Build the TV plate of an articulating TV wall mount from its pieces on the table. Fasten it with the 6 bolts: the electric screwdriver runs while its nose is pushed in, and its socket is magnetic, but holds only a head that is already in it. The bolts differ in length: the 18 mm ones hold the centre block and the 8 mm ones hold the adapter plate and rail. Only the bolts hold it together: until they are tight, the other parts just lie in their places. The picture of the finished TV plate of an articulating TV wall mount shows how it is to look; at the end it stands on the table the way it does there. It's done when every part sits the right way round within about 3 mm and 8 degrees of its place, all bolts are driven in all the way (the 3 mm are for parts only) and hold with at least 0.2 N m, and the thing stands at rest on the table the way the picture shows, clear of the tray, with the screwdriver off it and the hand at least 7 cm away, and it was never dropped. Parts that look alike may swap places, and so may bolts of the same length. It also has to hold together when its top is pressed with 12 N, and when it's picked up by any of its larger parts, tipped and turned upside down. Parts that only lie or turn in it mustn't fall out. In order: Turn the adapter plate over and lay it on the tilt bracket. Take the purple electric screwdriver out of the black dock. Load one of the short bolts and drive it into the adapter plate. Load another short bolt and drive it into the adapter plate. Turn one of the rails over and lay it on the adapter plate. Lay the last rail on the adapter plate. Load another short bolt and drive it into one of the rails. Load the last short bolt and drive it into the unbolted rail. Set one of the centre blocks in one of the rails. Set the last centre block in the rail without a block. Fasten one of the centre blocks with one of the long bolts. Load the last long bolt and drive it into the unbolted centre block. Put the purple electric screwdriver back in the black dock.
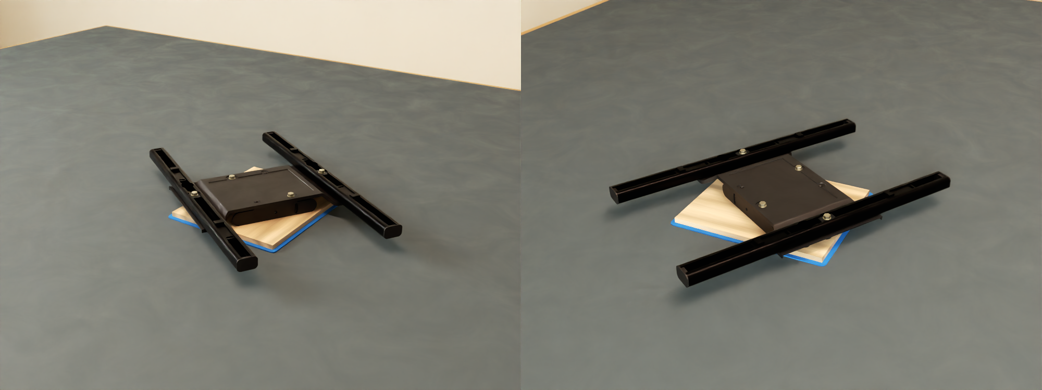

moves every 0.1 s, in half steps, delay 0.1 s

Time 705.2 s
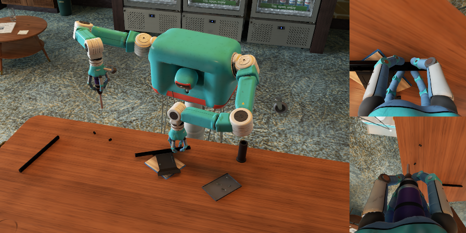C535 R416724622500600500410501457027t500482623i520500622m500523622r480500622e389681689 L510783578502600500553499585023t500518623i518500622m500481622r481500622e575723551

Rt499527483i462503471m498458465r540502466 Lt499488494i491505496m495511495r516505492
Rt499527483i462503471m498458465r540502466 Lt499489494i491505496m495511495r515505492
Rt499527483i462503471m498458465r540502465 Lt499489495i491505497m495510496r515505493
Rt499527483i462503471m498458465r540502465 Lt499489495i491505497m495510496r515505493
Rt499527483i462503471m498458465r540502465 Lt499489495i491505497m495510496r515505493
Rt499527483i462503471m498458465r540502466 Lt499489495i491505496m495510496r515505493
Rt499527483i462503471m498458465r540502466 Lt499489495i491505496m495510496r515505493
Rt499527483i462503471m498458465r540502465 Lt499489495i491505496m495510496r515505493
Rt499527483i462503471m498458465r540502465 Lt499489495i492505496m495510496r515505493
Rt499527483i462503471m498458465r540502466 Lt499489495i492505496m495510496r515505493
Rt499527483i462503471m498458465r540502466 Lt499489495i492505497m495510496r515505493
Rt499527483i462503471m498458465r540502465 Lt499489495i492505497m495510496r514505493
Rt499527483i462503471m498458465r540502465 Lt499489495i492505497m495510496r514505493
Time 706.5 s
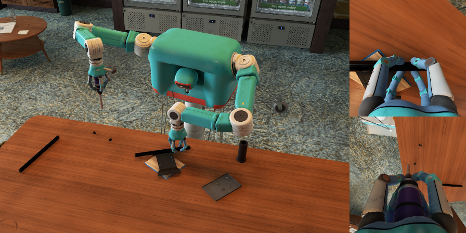C535 R416724622500600500410501457027t500482623i520500622m500523622r480500622e389681689 L510783578502600500553499585023t500518623i519500622m500481622r481500623e575723551

Rt499527483i462503471m498458465r540502466 Lt499489495i491505497m495510496r514505493
Rt499527483i462503471m498458465r540502466 Lt499489495i491505497m495510496r515505493
Rt499527483i462503471m498458465r540502465 Lt499489495i491505497m495510496r515505493
Rt499527483i462503471m498458465r540502465 Lt499489495i492505497m495510496r515505493
Rt499527483i462503471m498458465r540502466 Lt499489495i492505497m495510496r515505494
Rt499527483i462503471m498458465r540502466 Lt499489495i492505497m495510496r515505494
Rt499527483i462503471m498458465r540502465 Lt499489495i492505497m495510496r515505493
Rt499527483i462503471m498458465r540502465 Lt499489495i492505497m495510496r515505493
Rt499527483i462503471m498458465r540502466 Lt499489495i492505497m495510496r515505493
Rt499527483i462503471m498458465r540502466 Lt499489495i492505497m495510496r515505493
Rt499527483i462503471m498458465r540502465 Lt499489495i492505497m495510496r515505493
Rt499527483i462503471m498458465r540502465 Lt499489495i492505497m495510496r515505493
Rt499527483i462503471m498458465r540502466 Lt499489495i492505497m495510496r515505493
Rt499527483i462503471m498458465r540502466 Lt499489495i492505497m495510496r515505493
Rt499527483i462503471m498458465r540502465 Lt499489495i492505497m495510496r515505493
Rt499527483i462503471m498458465r540502465 Lt499489495i492505497m495510496r515505493
Rt499527483i462503471m498458465r540502466 Lt499489495i492505497m495510496r515505493
Rt499527483i462503471m498458465r540502466 Lt499489495i492505497m495510496r515505493
Rt499527483i462503471m498458465r540502465 Lt499489495i492505497m495510496r515505493
Rt499527483i462503471m498458465r540502465 Lt499489495i492505497m495510496r515505493
Rt499527483i462503471m498458465r540502466 Lt499489495i492505497m495510496r515505493
Rt499527483i462503471m498458465r540502466 Lt499489495i492505497m495510496r515505493
Rt499527483i462503471m498458465r540502465 Lt499489495i492505497m495510496r515505493
Rt499527483i462503471m498458465r540502465 Lt499489495i492505497m495510496r515505493
Rt499527483i462503471m498458465r540502466 Lt499489495i492505497m495510496r515505492
Rt499527483i462503471m498458465r540502466 Lt499489495i492505497m495510496r515505492
Rt499527483i462503471m498458465r540502465 Lt499489495i492505497m495510496r515505493
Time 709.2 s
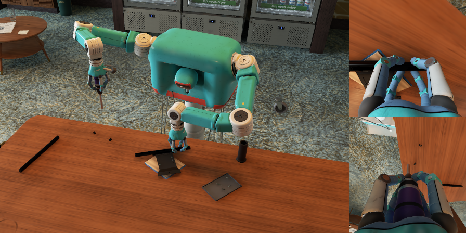C535 R416724622500600500410501457027t500482623i520500622m500523622r480500622e389681689 L510783578502600500553499585023t500518623i519500622m500481622r481500623e575723551

Rt499527483i462503471m498458465r540502465 Lt499489495i492505497m495510496r515505493
Rt499527483i462503471m498458465r540502466 Lt499489495i492505497m495510496r515505493
Rt499527483i462503471m498458465r540503466 Lt499489495i492505497m495510496r515505493
Rt499527483i462503471m498458465r540503465 Lt499489495i492505497m495510496r515505493
Rt499527483i462503471m498458465r540503465 Lt499489495i492505497m495510496r515505493
Rt499527483i462503471m498458465r540503466 Lt499489495i492505497m495510496r515505493
Rt499527483i462503471m498458465r540503466 Lt499489495i492505497m495510496r515505493
Rt499527483i462503471m498458465r540503465 Lt499489495i492505497m495510496r515505493
Rt499527483i462503471m498458465r540503465 Lt499489495i492505497m495510496r515505493
Rt499527483i462503471m498458465r540503466 Lt499489495i492505497m495510496r515505493
Rt499527483i462503471m498458465r540503466 Lt499489495i492505497m495510496r515505493
Rt499527483i462503471m498458465r540503465 Lt499489495i492505497m495510496r515505493
Rt499527483i462503471m498458465r540503465 Lt499489495i492505497m495510496r515505493
Rt499527483i462503471m498458465r540503466 Lt499489495i492505497m495510497r515505493
Rt499527483i462503471m498458465r540503466 Lt499489495i492505497m495510497r515505493
Rt499527483i462503471m498458465r540503465 Lt499489495i492505497m495510496r515505493
Rt499527483i462503471m498458465r540503465 Lt499489495i492505497m495510496r515505493
Rt499527483i462503471m498458465r540503466 Lt499489495i492505497m495510496r515505493
Rt499527483i462503471m498458465r540503466 Lt499489495i492505497m495510496r515505493
Rt499527483i462503471m498458465r540503465 Lt499489495i492505497m495510496r515505493
Rt499527483i462503471m498458465r540503465 Lt499489495i492505497m495510496r515505493
Rt499527483i462503471m498458465r540503466 Lt499489495i492505497m495510496r515505493
Rt499527483i462503471m498458465r540503466 Lt499489495i492505497m495510496r515505493
Rt499527483i462503471m498458465r540503466 Lt499489495i492505497m495510496r515505493
Rt499527483i462503471m498458465r540503465 Lt499489495i492505497m495510496r515505493
Rt499527483i462503471m498458465r540503465 Lt499489495i492505497m495510496r515505493
Rt499527483i462503471m498458465r540503466 Lt499489495i492505497m495510496r515505493
Rt499527483i462503471m498458465r540503466 Lt499489495i492505497m495510496r515505493
Rt499527483i462503471m498458465r540503465 Lt499489495i492505497m495510496r515505493
Rt499527483i462503471m498458465r540503465 Lt499489495i492505497m495510496r515505493
Rt499527483i462503471m498458465r540503466 Lt499489495i492505497m495510496r515505493
Rt499527483i462503471m498458465r540503466 Lt499489495i492505497m495510496r515505493
Rt499527483i462503471m498458465r540503465 Lt499489495i492505497m495510496r515505493
Rt499527483i462503471m498458465r540503465 Lt499489495i492505497m495510496r515505493
Rt499527483i462503471m498458465r540503466 Lt499489495i492505497m495510496r515505493
Rt499527483i462503471m498458465r540503466 Lt499489495i492505497m495510496r515505493
Rt499527483i462503471m498458465r540503466 Lt499489495i492505497m495510495r515505493
Rt499527483i462503471m498458465r540503465 Lt499489495i492505497m495510495r515505493
Rt499527483i462503471m498458465r540503465 Lt499489495i492505497m495510496r515505493
Rt499527483i462503471m498458465r540503466 Lt499489495i492505497m495510496r515505493
Rt499527483i462503471m498458465r540503466 Lt499489495i492505497m495510496r515505493
Rt499527483i462503471m498458465r540503465 Lt499489495i492505497m495510496r515505493
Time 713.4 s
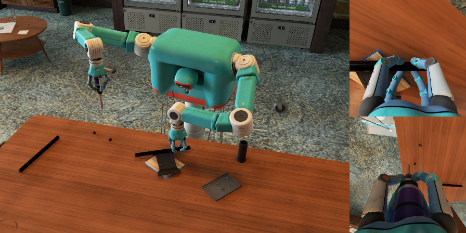C535 R416724622500600500410501457027t500482623i520500622m500523622r480500622e389681689 L510783578502600500553499585023t500518623i519500622m500481623r481500623e575723551

Rt499527483i462503471m498458465r540503465 Lt499489495i492505497m495510496r515505493
Rt499527483i462503471m498458465r540503466 Lt499489495i492505497m495510496r515505493
Rt499527483i462503471m498458465r540503466 Lt499489495i492505497m495510496r515505493
Rt499527483i462503471m498458465r540503466 Lt499489495i492505497m495510496r515505493
Rt499527483i462503471m498458465r540503465 Lt499489495i492505497m495510496r515505493
Rt499527483i462503471m498458465r540503465 Lt499489495i492505497m495510496r515505493
Rt499527483i462503471m498458465r540503466 Lt499489495i492505497m495510496r515505493
Rt499527483i462503471m498458465r540503466 Lt499489495i492505497m495510496r515505493
Rt499527483i462503471m498458465r540503466 Lt499489495i492505497m495510496r515505493
Rt499527483i462503471m498458465r540503465 Lt499489495i492505497m495510496r515505493
Rt499527483i462503471m498458465r540503465 Lt499489495i492505497m495510496r515505493
Rt499527483i462503471m498458465r540503466 Lt499489495i492505497m495510496r515505493
Rt499527483i462503471m498458465r540503466 Lt499489495i492505497m495510496r515505493
Rt499527483i462503471m498458465r540503466 Lt499489495i492505497m495510496r515505493
Rt499527483i462503471m498458465r540503465 Lt499489495i492505497m495510496r515505493
Rt499527483i462503471m498458465r540503465 Lt499489495i492505497m495510496r515505493
Rt499527483i462503471m498458465r540503466 Lt499489495i492505497m495510496r515505493
Rt499527483i462503471m498458465r540503466 Lt499489495i492505497m495510496r515505493
Rt499527483i462503471m498458465r540503466 Lt499489495i492505497m495510496r515505493
Rt499527483i462503471m498458465r540503465 Lt499489495i492505497m495510496r515505493
Rt499527483i462503471m498458465r540503465 Lt499489495i492505497m495510496r515505493
Rt499527483i462503471m498458465r540503466 Lt499489495i492505497m495510496r515505493
Rt499527483i462503471m498458465r540503466 Lt499489495i492505497m495510496r515505493
Rt499527483i462503471m498458465r540503466 Lt499489495i492505497m495510496r515505493
Rt499527483i462503471m498458465r540503465 Lt499489495i492505497m495510496r515505493
Rt499527483i462503471m498458465r540503465 Lt499489495i492505497m495510496r515505493
Rt499527483i462503471m498458465r540503466 Lt499489495i492505497m495510496r515505493
Rt499527483i462503471m498458465r540503466 Lt499489495i492505497m495510496r515505493
Rt499527483i462503471m498458465r540503466 Lt499489494i492505497m495510496r515505493
Rt499527483i462503471m498458465r540503465 Lt499489494i492505497m495510496r515505493
Rt499527483i462503471m498458465r540503465 Lt499489495i492505497m495510496r515505493
Rt499527483i462503471m498458465r540503466 Lt499489495i492505497m495510496r515505493
Rt499527483i462503471m498458465r540503466 Lt499489495i492505497m495510496r515505493
Rt499527483i462503471m498458465r540503466 Lt499489495i492505497m495510496r515505493
Rt499527483i462503471m498458465r540503465 Lt499489495i492505497m495510496r515505493
Rt499527483i462503471m498458465r540503465 Lt499489495i492505497m495510496r515505493
Rt499527483i462503471m498458465r540503466 Lt499489495i492505497m495510496r515505493
Rt499527483i462503471m498458465r540503466 Lt499489495i492505497m495510496r515505493
Rt499527483i462503471m498458465r540503466 Lt499489495i492505497m495510496r515505493
Rt499527483i462503471m498458465r540503465 Lt499489495i492505497m495510496r515505493
Rt499527483i462503471m498458465r540503465 Lt499489495i492505497m495510496r515505493
Rt499527483i462503471m498458465r540503466 Lt500494497i496503498m497506498r508503496
Rt499527483i462503471m498458465r540503466 Lt500499500i499500500m500501500r501500500
Rt499527483i462503471m498458465r540503466 Lt500501500i501500500m500499500r499500500
Rt499527483i462503471m498458465r540503465 Lt500503500i503500500m500497500r498500500
Rt499527483i462503471m498458465r540503465 L501498502t500504500i504500500m500497500r497500500
Rt499527483i462503471m498458465r540503466 Lt500505500i505500500m500495500r496500500
Rt499527483i462503471m498458465r540503466 Lt500505500i505500501m500495500r495500500
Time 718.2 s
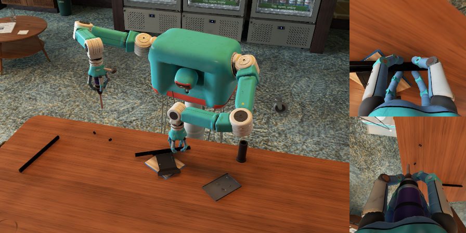C535 R416724622500600500410501457027t500482623i520500622m500523622r480500622e389681689 L510783579503600500553499585030t500521623i522500622m500478623r478500623e575723551

Rt499527483i462503471m498458465r540503466 Lt500503500i503500501m500497500r497500500
Rt499525484i464503472m498460466r538503466 Lm500499500r499500500
Rt499525484i464503472m498460466r538503466
Rt499525484i464503472m498460466r538503466
Rt499525484i464503472m498460466r538503466
Rt499525484i464503472m498460466r538503466
Rt499525484i464503472m498460466r538503466
Rt499525484i464503472m498460466r538503466
Rt499525484i464503472m498460466r538503466
Rt499525484i464503472m498460466r538503466
Rt499525484i464503472m498460466r538503466
Rt499525484i464503472m498460466r538503466
Rt499525484i464503472m498460466r538503466 L501490502
Rt499525484i464503472m498460466r538503466 L501472502
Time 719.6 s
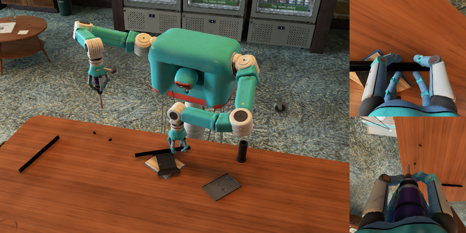C535 R416724622500600500410501457024t500484622i519500622m500521622r482500621e389681689 L510783579503600500553499585039t500526623i526500623m500474623r474500623e575723551

Rt499525484i464503472m498460466r538503466 L501460502
Rt499525484i464503472m498460466r538503466 L501458502
Rt499525484i464503472m498460466r538503466 L501464502
Rt499525484i464503472m498460466r538503466 L501478502
Rt499525484i464503472m498460466r538503467
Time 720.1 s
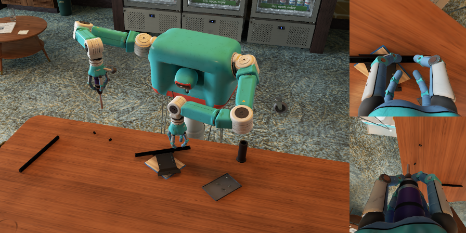C535 R416724622500600500410501457024t500484622i519500622m500521622r482500621e389681689 L510775579502600500553499585039t500526623i526500623m500474623r474500623e575719550

Rt499525484i464503472m498460466r538503467
Rt499525484i464503472m498460466r538503466
Rt499525484i464503472m498460466r538503466
Rt499525484i464503472m498460466r538503466
Rt499525484i464503472m498460466r538503467
Rt499525484i464503472m498460466r538503467
Rt499525484i464503472m498460466r538503466
Rt499525484i464503472m498460466r538503466
Rt499525484i464503472m498460466r538503467
Rt499525484i464503472m498460466r538503467
Rt499525484i464503472m498460466r538503467
Rt499525484i464503472m498460466r538503466
Rt499525484i464503472m498460466r538503466
Rt499525484i464503472m498460466r538503467
Rt499525484i464503472m498460466r538503467
Rt499525484i464503472m498460466r538503467
Ri464503471m498460466r538503466
Ri464503471m498460466r538503466
Rt499525484i464503472m498460466r538503467
Rt499525484i464503472m498460466r538503467
Rt499525484i464503472m498460466r538503467
Ri464503471m498460466r538503466
Ri464503471m498460466r538503466
Rt499525484i464503472m498460466r538503467
Rt499525484i464503472m498460466r538503467
Ri464503471m498460466r538503466
Ri464503471m498460466r538503466
Rt499525484i464503472m498460466r538503467
Ri464503471m498460466r538503467
Ri464503472m498460466r538503467
Ri464503471m498460466r538503466
Ri464503471m498460466r538503466
Ri464503472m498460466r538503467
Ri464503471m498460466r538503467
Ri464503471m498460466r538503467
Ri464503471m498460466r538503466
Ri464503471m498460466r538503466
Ri464503471m498460466r538503467
Ri464503471m498460466r538503467
Ri464503471m498460466r538503467
Ri464503471m498460466r538503466
Ri464503471m498460466r538503466
Ri464503471m498460466r538503467
Ri464503471m498460466r538503467
Ri464503471m498460466r538503467
Rt499525483i464503471m498460466r538503467
Rt499525483i464503471m498460466r538503467
Ri464503471m498460466r538503467
Ri464503471m498460466r538503467
Ri464503471m498460466r538503467
Ri464503471m498460466r538503467
Ri464503471m498460466r538503467
Ri464503471m498460466r538503467
Ri464503471m498460466r538503467
Ri464503471m498460466r538503467
Ri464503471m498460466r538503467
Ri464503471m498460466r538503467
Ri464503471m498460466r538503467
Ri464503471m498460466r538503467
Ri464503471m498460466r538503467
Ri464503471m498460466r538503467
Ri464503471m498460466r538503467
Ri464503471m498460466r538503467
Ri464503471m498460466r538503467
Ri464503471m498460466r538503467
Ri464503471m498460466r538503467
Ri464503471m498460466r538503467
Ri464503471m498460466r538503467
Ri464503471m498460466r538503467
Ri464503471m498460466r538503467
Ri464503471m498460466r538503467
Ri464503471m498460466r538503467
Ri464503471m498460466r538503467
Ri464503471m498460466r538503467
Ri464503471m498460466r538503467
Ri464503471m498460466r538503467
Ri464503471m498460466r538503467
Ri464503471m498460466r538503467
Ri464503471m498460466r538503467
Ri464503471m498460466r538503467
Ri464503471m498460466r538503467
Ri464503471m498460466r538503467
Ri464503471m498460466r538503467
Ri464503471m498460466r538503467
Ri464503471m498460466r538503467
Ri464503471m498460466r538503468
Ri464503471m498460466r538503468
Ri464503471m498460466r538503468
Ri464503471m498460466r538503468
Ri464503471m498460466r538503468
Ri464503471m498460466r538503468
Ri464503471m498460466r538503468
Ri464503471m498460466r538503468
Ri464503471m498460466r538503468
Ri464503471m498460466r538503468
Ri463503471m498460466r538503468
Ri463503471m498460466r538503468
Ri463503471m498460466r538503468
Ri463503471m498460466r538503468
Ri463503471m498460466r538503468
Ri463503471m498460466r538503468
Ri463503471m498460466r538503468
Ri463503471m498460466r538503468
Ri463503471m498460466r538503468
Ri463503471m498460466r538503468
Ri463503471m498460466r538503468
Ri463503471m498460466r538503468
Ri463503471m498460466r538503468
Ri463503471m498460466r538503468
Ri463503471m498460466r538503468
Ri463504471m498460466r538503468
Ri463504471m498460466r538503468
Ri463504471m498460466r538503468
Ri463504471m498460466r538503468
Ri463504471m498460466r538503468
Ri463504471m498460466r538503468
Ri463504471m498460466r538503468
Ri463504471m498460466r538503468
Ri463504471m498460466r538503468
Ri463504471m498460466r538503468
Ri463504471m498460466r538503468
Ri463504471m498460466r538503468
Ri463504470m498460466r538503468
Ri463504470m498460466r538503468
Ri463504470m498460466r538503468 L501490502
Ri463504470m498460466r538503468 L501472502
Ri463504470m498460466r538503468 L500450500
Ri463504470m498460466r538503468 L500428500
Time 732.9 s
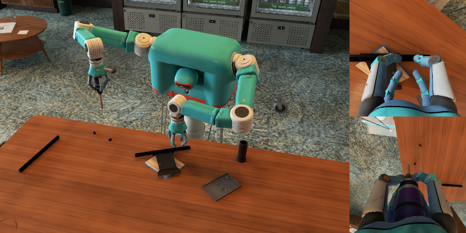C535 R416724622500600501410501457024t500484622i519500622m500521622r482500621e389681689 L510772579503600500553499585039t500526623i526500623m500474623r474500623e574717549

Ri463504470m498460466r538503468 L501422502
Ri463504470m498460466r538503468 L501436502
Ri463504470m498460466r538503468 L501458502
Ri463504470m498460466r538503468 L501478502
Ri463504470m498460466r538503468
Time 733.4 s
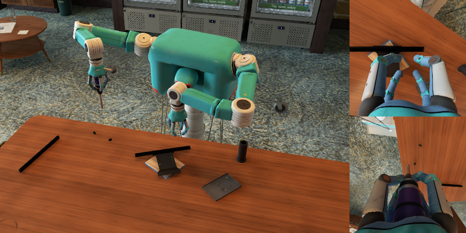C535 R416724622500600500410501457024t500484622i519500622m500521622r482500621e389681689 L510757579502600500553499585039t500526623i526500623m500474623r474500623e573708548

Ri463504470m498460466r538503468
Ri463504470m499460466r538503468
Ri463504470m499460466r538503468
Ri463504470m499460466r538503468
Ri463504470m499460466r538503468
Ri463504470m499460466r538503468
Ri463504470m499460466r538503468
Ri463504470m499460466r538503468
Ri463504470m499460466r538503468
Ri463504470m499460466r538503468
Ri463504470m499460466r538503468
Ri463504470m499460466r538503468
Ri463504470m499460466r538503468
Ri463504470m499460466r538503468
Ri463504470m499460466r538503468
Ri463504470m499460466r538503468
Ri463504470m499460466r538503468
Ri463504470m499460466r538503468
Ri463504470m499460466r538503468
Ri463504470m499460466r538503468
Ri463504470m499460466r538503468 B500500498
R499494507500502500500i463504470m499460466r538503468 L496496502 B500500492
R496494515500504500500i463504470m499460466r538504468 L491496504500504500500 B499500484
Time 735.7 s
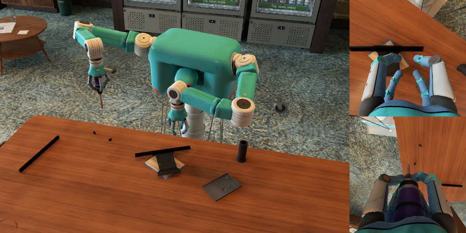C535 R416724622500600501409501457024t500484622i519500622m500521622r482500621e389681689 L509756579503600500553499585039t500526623i526500623m500474623r474500623e573707547

R495494527500506500500i463504470m499460466r538504468 L484496508500506500500 B499500475
R494494534498506501500i463504470m499460466r538504468 L481496511500506500500 B498499469
R491496531500506500500i463504470m499460466r538504468 L480498510500506500500 B498498462
R490496528500506500500i463504470m499460466r538504468 L481498510500506500500 B498497456
R490496527500506500500i463504470m499460466r537504468 L478498510500506500500 B498495450
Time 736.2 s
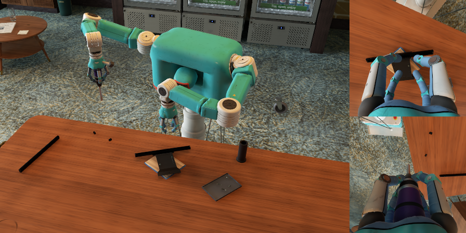C535 R412724642500600501404501473024t500484622i519500622m500521622r482500621e395678710 L497756584503600500566499575039t500526623i526500623m500474623r474500623e559707546

R494496528500506500500i463504470m499460466r537504468 L481498512500506500500 B497494444
R495494528500506500500i463504470m499460466r537504468 L482496512500506500500 B497492439
R494494529500504500500i463504470m499460466r537504468 L481496514500506500500 B497490432
R495494532500504500500i463504470m499460466r537504469 L481496518500506500500 B497488427
R498496531500506500500i463504470m499460466r537504469 L483498517500504500500 B497486421
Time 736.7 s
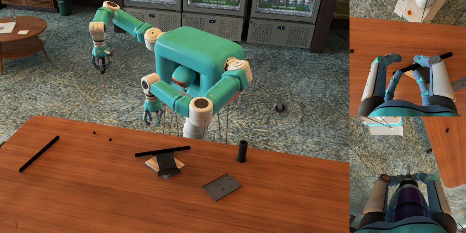C535 R412724676501600500400501498024t500484622i519500622m500521622r482500621e415675745 L479756598503600499583498555039t500526623i526500623m500474623r474500623e532707547

R501494530500506500500i463504470m499460466r537504469 L486498517499504501500 B498484415
R499494528500504500500i463504470m499460466r538504469 L485496519499506501500 B499482414
R497496520i463504470m499460466r537504469 L489496517 B499479416
R498496510i463504470m499460466r537504469 L495496511 B499477418
R495494504i463504470m499460466r537504469 L499498506502498501500 B499474421
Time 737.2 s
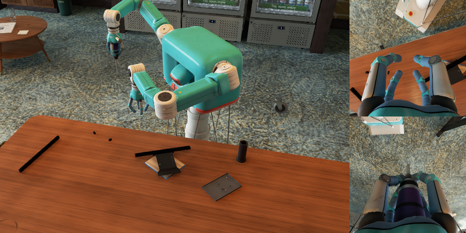C535 R425724719501600500406501533024t500484622i519500622m500521622r482500621e456671780 L462756622502600498597499523039t500526623i526500623m500474623r474500623e496706557

R491494504i463504470m499460466r537504469 L497498505 B499472422
R493494506i463504470m499460466r537504469 L499498506 B498469422
R496494505500498500500i463504470m499460466r537504469 L500496506500498500500 B498467427
R493496502i463504470m499460466r537504469 B497464428
R492496506502498500500i463504470m499460466r537504469 L501496506 B497462430
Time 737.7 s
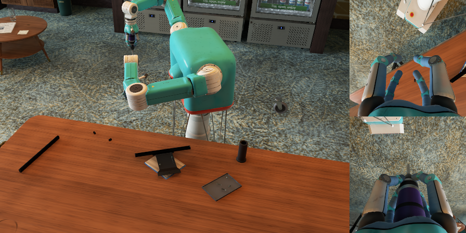C535 R446724749501600499419501559024t500484622i519500622m500521622r482500621e496671797 L453756646501600498600499494039t500526623i526500623m500474623r474500623e466706574

R493494505i463504470m499460466r537504469 L501498506500498500500 B497459433
R494494503500498502500i463504470m499460466r537504469 B497457439
R486496499500494502500i463504470m499460466r537504469 L500498498500496500500 B497454451
R478494492500492500500i463504470m499460466r537504469 L500496488500492500500 B496452454
R482494495i463504470m499460466r537504469 B496450457
